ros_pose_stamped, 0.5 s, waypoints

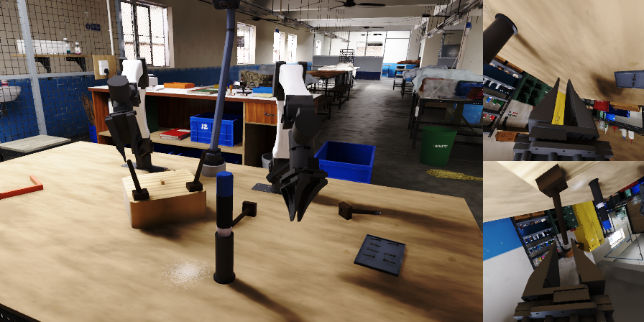R 455 -12 951, 67 61 -42, -59 78 18, 27. L 448 449 869, 55 24 -80, -61 77 -19, 15. Camera 1135 604 1220, -88 -37 -30, -39 92 2
right_pose: {position: {x: 0.4546, y: -0.0120, z: 0.9510}, orientation: {x: -0.220, y: 0.813, z: 0.243, w: 0.480}}
right_gripper: {position: 0.0266}
left_pose: {position: {x: 0.4477, y: 0.4492, z: 0.8691}, orientation: {x: -0.337, y: 0.887, z: 0.015, w: 0.317}}
left_gripper: {position: 0.0150}

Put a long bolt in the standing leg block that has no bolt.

right_pose: {position: {x: 0.4546, y: -0.0118, z: 0.9510}, orientation: {x: -0.221, y: 0.813, z: 0.243, w: 0.481}}
left_pose: {position: {x: 0.3647, y: 0.5676, z: 0.8302}, orientation: {x: -0.553, y: 0.793, z: 0.115, w: 0.226}}
